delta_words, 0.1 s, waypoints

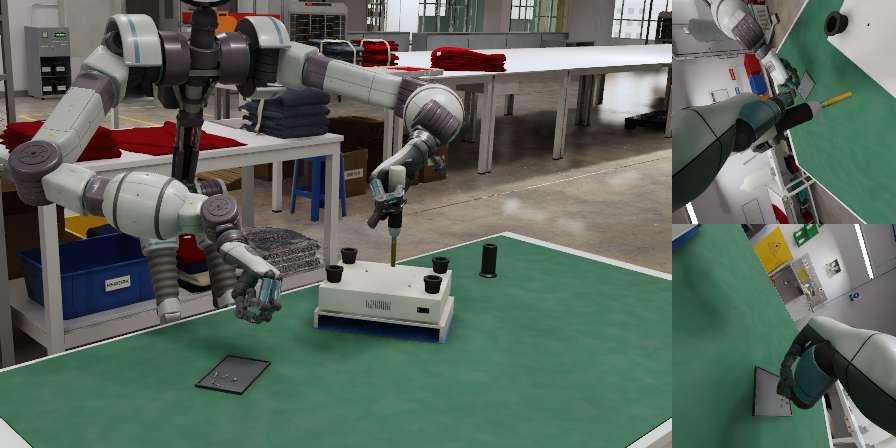R -149 634 1564, -9 86 -49, 78 -25 -57, 0, tips 24 50 133, 28 66 135, 9 55 85. L 145 411 1614, 15 53 -84, 98 -20 4, 0, tips 84 -118 98, 31 -52 101, 7 -52 91. Base. Camera 715, 1 26 97, 100 -3 0

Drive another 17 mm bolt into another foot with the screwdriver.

R right 11 up 9 away 33 tipnear 11 ccw 6 tipleft 5 open 1t500501500i500498499m500500502 L left 69 down 10 near 30 tipaway 0t498500501i500500493m501498494 B500500500
